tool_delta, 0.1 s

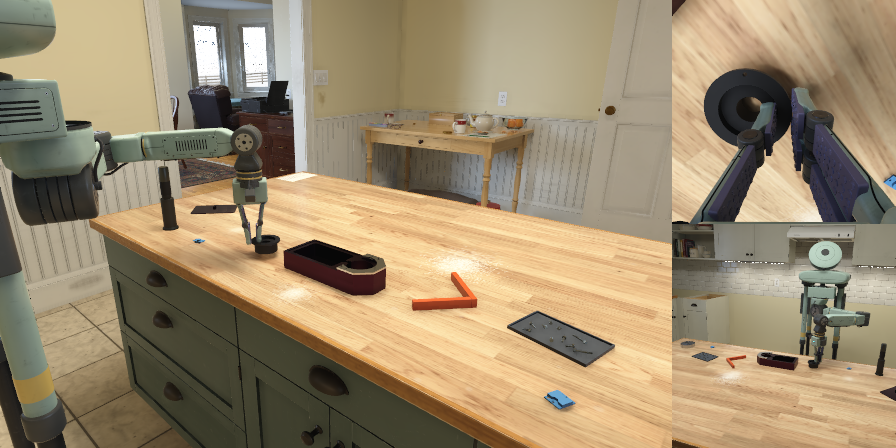R -218 407 1123, 0 100 0, -99 0 -17, 12. Base. Camera 1222, 0 32 95, 100 1 0

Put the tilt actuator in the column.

R508491475500500505488
